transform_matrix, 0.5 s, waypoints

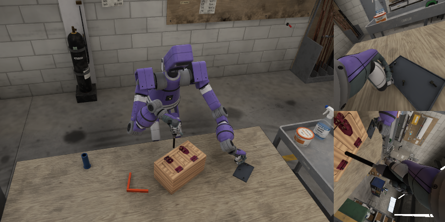R 568 -122 376, 93 -16 -32, 15 99 -6, 0, tips 65 96 78, 21 30 73, 6 27 62, -11 24 58. L 587 357 14, 26 10 -96, 29 -96 -2, 0, tips 19 -40 106, 19 -54 107, 7 -45 63, -10 -42 57. Base. Camera 1486 -469 1386, -73 23 -64, 27 96 3
right matrix: -0.329 0.147 0.933 0.568 -0.012 0.987 -0.160 -0.122 -0.944 -0.064 -0.323 0.376; gripper: 0.000; thumb: 0.065 0.096 0.078; index: 0.021 0.030 0.073; middle: 0.006 0.027 0.062; ring: -0.011 0.024 0.058
left matrix: 0.921 0.288 0.264 0.587 0.272 -0.958 0.096 0.357 0.281 -0.016 -0.960 0.014; gripper: 0.000; thumb: 0.019 -0.040 0.106; index: 0.019 -0.054 0.107; middle: 0.007 -0.045 0.063; ring: -0.010 -0.042 0.057
base: 0.000 0.000 0.000

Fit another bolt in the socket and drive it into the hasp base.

right matrix: -0.355 0.174 0.918 0.563 0.002 0.983 -0.186 -0.114 -0.935 -0.065 -0.349 0.377; thumb: 0.065 0.095 0.080; index: 0.021 0.029 0.068; middle: 0.005 0.029 0.059; ring: -0.011 0.026 0.053
left matrix: 0.926 0.267 0.266 0.586 0.251 -0.964 0.090 0.356 0.281 -0.016 -0.960 0.015; thumb: 0.019 -0.043 0.104; index: 0.020 -0.051 0.105
